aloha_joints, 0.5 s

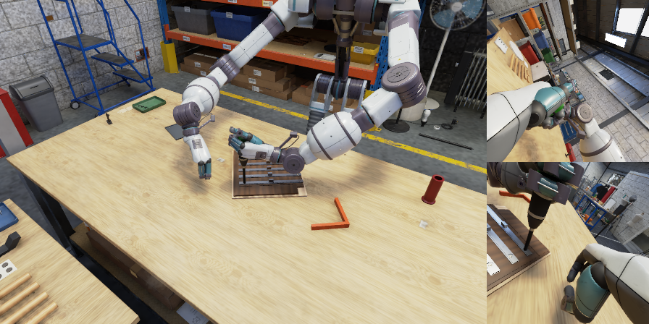R joints 59 37 -38 70 71 -60 -37, 824 -292 60, 1 0 -100, 69 72 1, 1, tips 24 43 133, 27 73 135, 9 55 93. L joints 90 16 -118 70 -114 -51 -72, 718 -211 225, -36 -91 22, -93 35 -8, 0, tips 85 -117 98, 31 -59 102, 7 -50 90. Torso joints 520. Base. Camera 1591 313 844, -70 -39 -60, -47 88 -3
[1.563, 0.282, -2.068, 1.219, -1.983, -0.884, -1.255, 0.00, 0.085, -0.117, 0.098, 0.031, -0.059, 0.102, 0.007, -0.050, 0.090, 1.024, 0.641, -0.668, 1.223, 1.231, -1.050, -0.638, 0.01, 0.024, 0.043, 0.133, 0.027, 0.073, 0.135, 0.009, 0.055, 0.093, 0.520, 0.000, 0.000, 0.000]

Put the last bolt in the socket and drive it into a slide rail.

[1.569, 0.287, -2.065, 1.226, -1.982, -0.885, -1.243, 0.00, 0.083, -0.118, 0.099, 0.031, -0.059, 0.099, 0.007, -0.052, 0.086, 1.025, 0.641, -0.668, 1.225, 1.231, -1.050, -0.636, 0.01, 0.024, 0.043, 0.133, 0.027, 0.073, 0.135, 0.009, 0.055, 0.093, 0.520, 0.000, 0.000, 0.000]
